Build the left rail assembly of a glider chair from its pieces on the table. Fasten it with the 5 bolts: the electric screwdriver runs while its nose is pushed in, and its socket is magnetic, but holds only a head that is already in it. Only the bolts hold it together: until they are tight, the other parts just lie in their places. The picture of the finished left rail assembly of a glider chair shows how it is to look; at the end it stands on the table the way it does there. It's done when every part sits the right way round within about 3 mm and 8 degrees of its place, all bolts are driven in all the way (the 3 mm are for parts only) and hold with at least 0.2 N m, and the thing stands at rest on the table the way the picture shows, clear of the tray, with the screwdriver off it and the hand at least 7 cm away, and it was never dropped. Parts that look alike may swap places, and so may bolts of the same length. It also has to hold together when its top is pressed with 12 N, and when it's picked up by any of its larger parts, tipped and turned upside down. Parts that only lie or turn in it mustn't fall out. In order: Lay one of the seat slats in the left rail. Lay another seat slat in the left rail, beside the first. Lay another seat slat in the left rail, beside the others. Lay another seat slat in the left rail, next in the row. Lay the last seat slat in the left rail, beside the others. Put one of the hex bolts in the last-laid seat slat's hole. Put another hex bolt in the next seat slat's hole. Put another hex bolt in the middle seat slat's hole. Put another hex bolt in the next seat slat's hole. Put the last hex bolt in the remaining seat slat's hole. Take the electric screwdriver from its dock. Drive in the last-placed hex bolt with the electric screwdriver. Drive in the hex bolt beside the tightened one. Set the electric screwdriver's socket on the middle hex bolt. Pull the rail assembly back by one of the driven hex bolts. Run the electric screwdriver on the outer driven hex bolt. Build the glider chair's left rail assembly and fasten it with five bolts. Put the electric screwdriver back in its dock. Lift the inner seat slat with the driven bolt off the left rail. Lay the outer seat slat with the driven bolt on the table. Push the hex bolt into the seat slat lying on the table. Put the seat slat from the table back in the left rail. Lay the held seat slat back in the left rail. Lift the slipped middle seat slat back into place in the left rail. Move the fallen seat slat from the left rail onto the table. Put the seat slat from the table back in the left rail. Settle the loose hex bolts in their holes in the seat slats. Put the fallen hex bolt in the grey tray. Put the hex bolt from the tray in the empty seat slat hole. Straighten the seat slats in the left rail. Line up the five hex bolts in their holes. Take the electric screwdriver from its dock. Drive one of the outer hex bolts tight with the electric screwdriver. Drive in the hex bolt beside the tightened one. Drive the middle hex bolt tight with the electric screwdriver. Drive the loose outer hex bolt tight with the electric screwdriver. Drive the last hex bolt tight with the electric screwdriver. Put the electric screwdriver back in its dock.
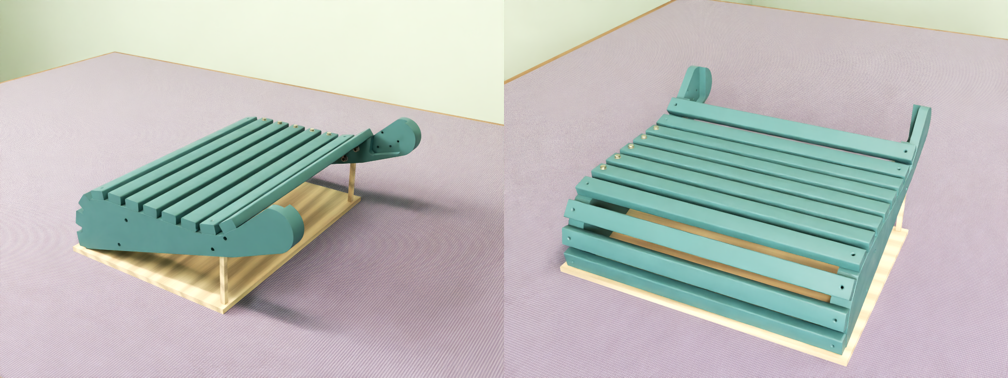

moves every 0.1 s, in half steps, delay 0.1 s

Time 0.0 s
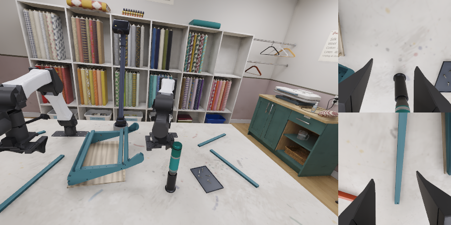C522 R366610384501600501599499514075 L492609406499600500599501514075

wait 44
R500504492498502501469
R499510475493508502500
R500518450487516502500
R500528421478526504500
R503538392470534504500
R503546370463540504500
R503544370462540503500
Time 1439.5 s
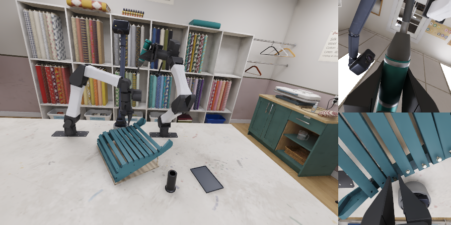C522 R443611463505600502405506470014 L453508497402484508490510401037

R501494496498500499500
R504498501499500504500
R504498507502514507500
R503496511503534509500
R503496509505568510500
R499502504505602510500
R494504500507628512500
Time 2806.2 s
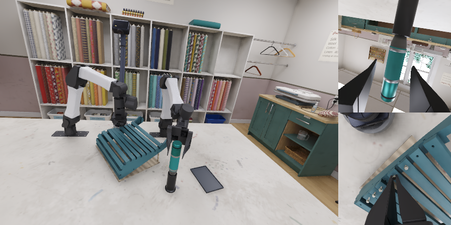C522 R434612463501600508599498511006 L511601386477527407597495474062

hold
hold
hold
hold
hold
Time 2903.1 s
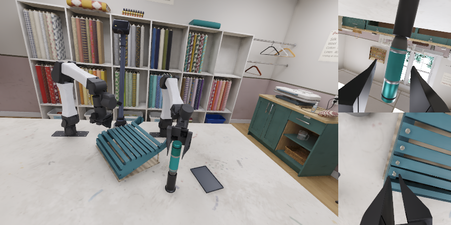C522 R420610450507600505592495462016 L511601386476527407596495474062

R502518499
hold
hold
hold
R502506499501500502484
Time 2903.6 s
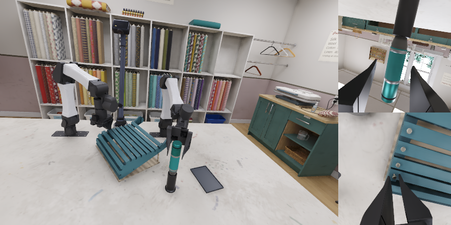C522 R420612451504600506593498462016 L511601386476527407596495474062

hold
hold
hold
hold
hold
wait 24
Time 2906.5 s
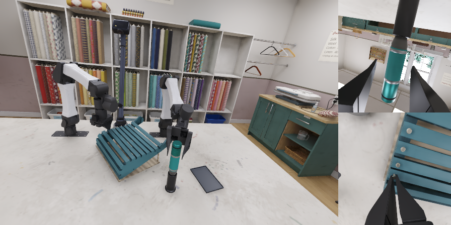C522 R420612451504600506593498462006 L511601386476527407596495474062

R502500499500500500500
R502490499497500495500
R502484501498500493500
R504480501496500493500
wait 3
R502486499
hold
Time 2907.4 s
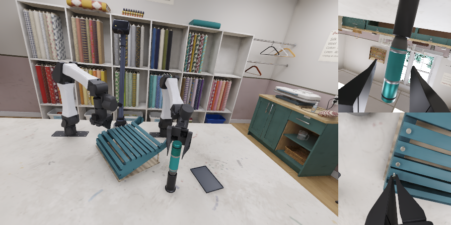C522 R420611451505600505593497463006 L511601386476527407596495474062

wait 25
R502488499495498494500
R500492500492494498500
R498492499490492497500
R497492497488490499500
R497492497486488498500
R495490494486488498500
hold
R497490497
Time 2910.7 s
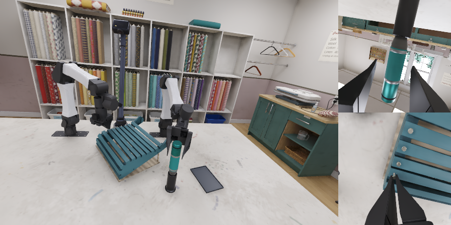C522 R420611451505600502594496465006 L511601386476527407596495474062

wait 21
R501490498495496496500
hold
hold
hold
hold
hold
hold
R501492498492496498500
hold
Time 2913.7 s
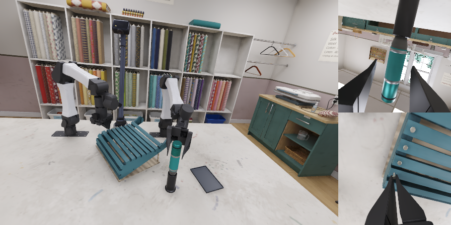C522 R419611450504600500594496467006 L511601386476527407596495474062

R501492498490496497500
R501490498490496497500
R501490498490498497500
hold
hold
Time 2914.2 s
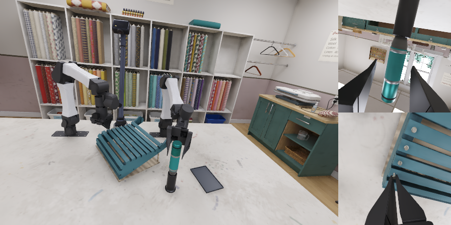C522 R419611450504600498595496469006 L511601386476527407596495474062

hold
hold
hold
hold
hold
hold
hold
hold
hold
hold
hold
hold
hold
hold
hold
hold
hold
hold
hold
hold
hold
hold
hold
hold
hold
R501492498
R501496496496498499500
R500500494496498501500
hold
hold
hold
R499500496
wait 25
R502498499499498498500
R505492504502500494500
R507490506
hold
R505490506502500494500
hold
hold
hold
hold
hold
hold
hold
hold
hold
hold
hold
hold
hold
hold
hold
hold
hold
hold
hold
hold
hold
hold
R505496504501500496500
R504506501501500502500
R502514501503500505500
R502518501504500507500
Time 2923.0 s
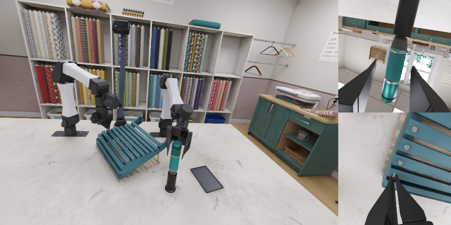C522 R419611450504600497595495469006 L511601386476527407596495474062

R502520501
R502518501504500507500
hold
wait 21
R502510501503500503514
R502504501502500501506
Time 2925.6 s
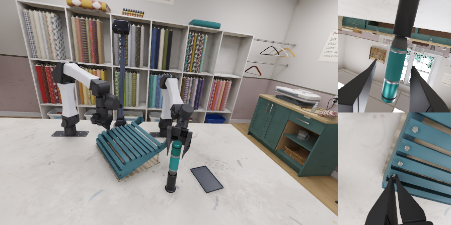C522 R419612450502600498595497469006 L511601386476527407596495474062

R502500501500500500500
hold
R504492501499500496500
R504482501497500491500
R504466501494500486500
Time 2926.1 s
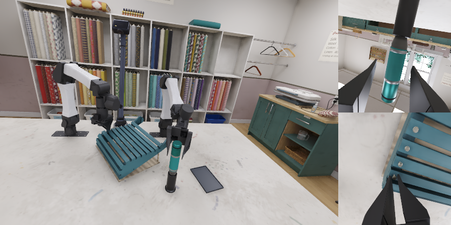C522 R419612450502600498595498469012 L511601386476527407596495474062

R502446501490500476500
R499434502488500471500
R499442502
hold
hold
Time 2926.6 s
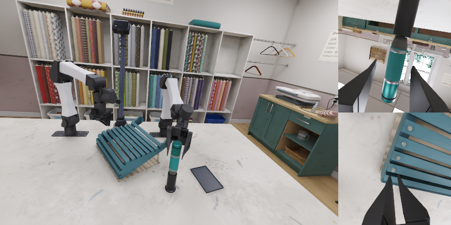C522 R419605450512599493594486469012 L511601386476527407596495474062

hold
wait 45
R502496501499500498504
R512494508503500497500
R528494519507502496500
R551490540514504496500
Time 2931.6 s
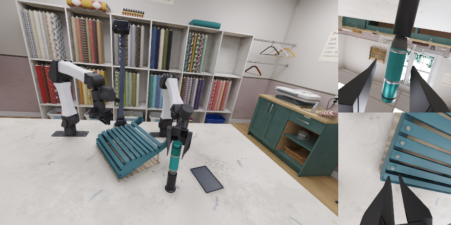C522 R419604450514599493594485469016 L511601386476527407596495474062

R578484567520506495500
R593486582524508497500
R590494585525510499500
R568508572524512505500
R544522548520512510500
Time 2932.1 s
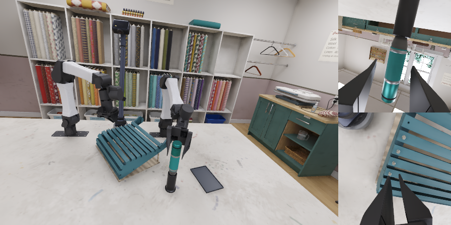C522 R429603458515599499594485469016 L511601386476527407596495474062

R527528529515510513500
R517526513511508512500
R512518508
hold
hold
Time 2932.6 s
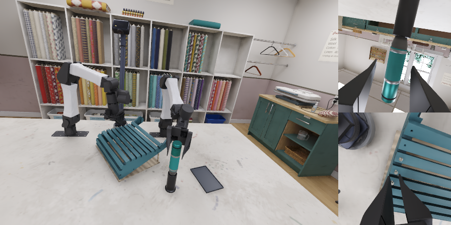C522 R433607464509599506593493464016 L511601386476527407596495474062

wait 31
R507498504
R506500500500504500500
R504502495498510501500
R502502492498512501500
R505502491498516501500
hold
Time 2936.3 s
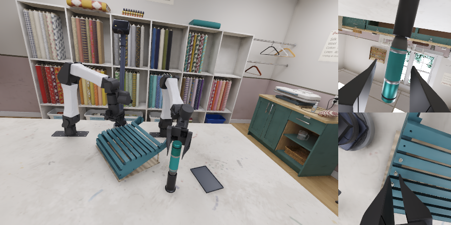C522 R433608464509599506592494462016 L511601386476527407596495474062

hold
hold
R502502494
hold
hold
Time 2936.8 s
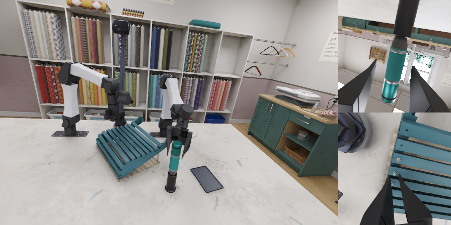C522 R434608463509599505591494458016 L511601386476527407596495474062

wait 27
R501510498499502502500
R502518499501500504500
R502522499502500507500
R502528499502500509500
R502530499503500511500
R502530499
hold
R502516499
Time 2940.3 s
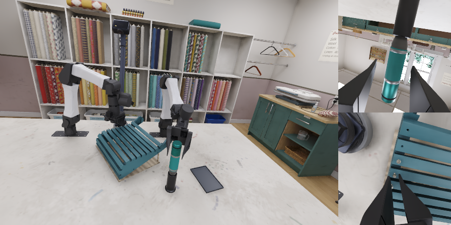C522 R434610463506600506591498458016 L511601386476527407596495474062

R502512499501500504500
R502512499501500504484
hold
hold
hold
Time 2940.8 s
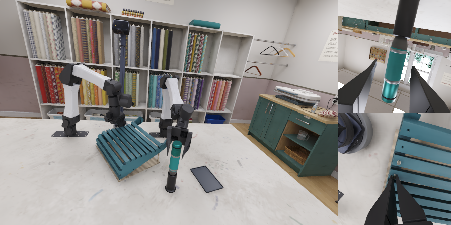C522 R434611463505600507591499458006 L511601386476527407596495474062

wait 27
R502508499
R502498499501500498500
R502486499500500494500
R502480499498500491500
R502478499
hold
hold
hold
R502484501
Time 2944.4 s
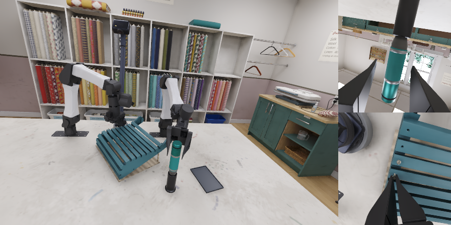C522 R434610463506600506591498458006 L511601386476527407596495474062

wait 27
R502486499497502495500
R502488501493502496500
R504488501491504495500
R504488501488506497500
hold
R504486499491506495500
hold
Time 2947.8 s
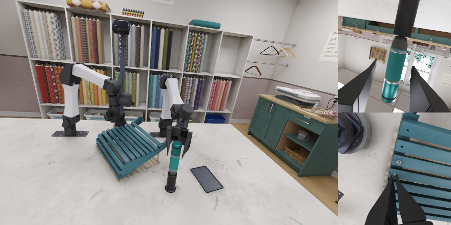C522 R434610463506600504590497458006 L511601386476527407596495474062

R502486499
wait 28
R501492498497500497500
R501498496496498499500
R500500494496496499500
hold
hold
hold
R501500496
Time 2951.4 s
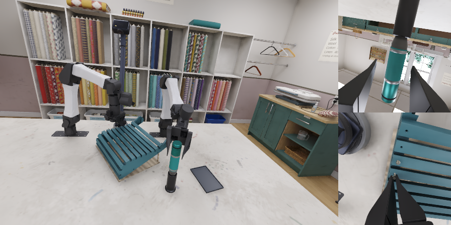C522 R434610463506600502590496456006 L511601386476527407596495474062

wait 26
R501502496498498501500
R502510499499500504500
R502518499500500506500
R502522499502500507500
R502524499502500509500
hold
hold
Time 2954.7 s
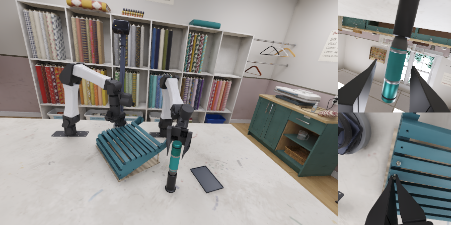C522 R434611463504600503590497457006 L511601386476527407596495474062

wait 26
R502516499501500504514
R502508499501500502506
R502500499500500500500
R502494499
R502490501499500496500
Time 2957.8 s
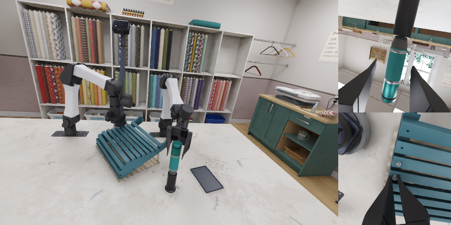C522 R434612463503600503590498457012 L511601386476527407596495474062

R502478499498500491500
R502464499498500487500
R501444498495500480500
R496428499493500473500
R496430501
R496446501495500480500
hold
